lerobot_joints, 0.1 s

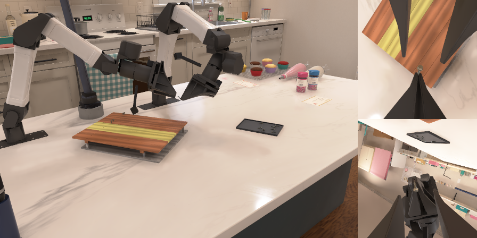R joints 64 19 110 -22 104 -25, 352 168 898, 62 73 -28, -76 46 -46, 40. L joints -6 16 99 66 47 42, 377 195 888, 5 -67 -74, -74 47 -48, 2. Camera 1176 -420 1209, -75 55 -37, 60 80 -3
{"right_j1.pos": 64.1, "right_j2.pos": 19.4, "right_j3.pos": 110.0, "right_j4.pos": -22.4, "right_j5.pos": 103.6, "right_j6.pos": -24.9, "right_grip.pos": 53, "left_j1.pos": -5.9, "left_j2.pos": 16.5, "left_j3.pos": 99.0, "left_j4.pos": 66.0, "left_j5.pos": 47.5, "left_j6.pos": 42.2, "left_grip.pos": 2}

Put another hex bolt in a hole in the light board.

{"right_j1.pos": 64.1, "right_j2.pos": 19.5, "right_j3.pos": 109.7, "right_j4.pos": -22.3, "right_j5.pos": 103.6, "right_j6.pos": -24.9, "right_grip.pos": 53, "left_j1.pos": -5.9, "left_j2.pos": 16.3, "left_j3.pos": 99.2, "left_j4.pos": 66.0, "left_j5.pos": 47.5, "left_j6.pos": 42.6, "left_grip.pos": 0}
